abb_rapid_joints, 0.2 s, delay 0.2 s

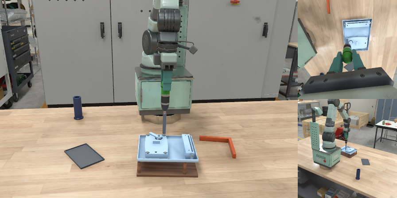R joints -16 13 -20 128 6 41 81, 350 -49 280, -1 -1 -100, 100 0 -1, 31. Camera 1257 -218 573, -93 11 -35, 11 99 1
MoveAbsJ [-15.6,13.5,-20.3,127.5,5.8,40.5,81.1], vmax, fine, tool0;
g_MoveTo 31.1;

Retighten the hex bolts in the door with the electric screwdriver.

MoveAbsJ [-15.2,14.5,-20.1,128.0,6.4,39.1,80.5], vmax, fine, tool0;
g_MoveTo 0.4;
